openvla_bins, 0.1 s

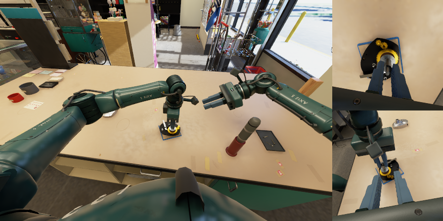R 171 -29 502, -87 33 37, 4 -69 72, 24. L 32 63 562, 0 73 69, -13 68 -72, 14. Base. Camera 506, 0 -72 -69

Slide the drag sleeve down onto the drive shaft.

128 128 128 128 128 128 57 128 129 129 128 128 128 0 128 128 128
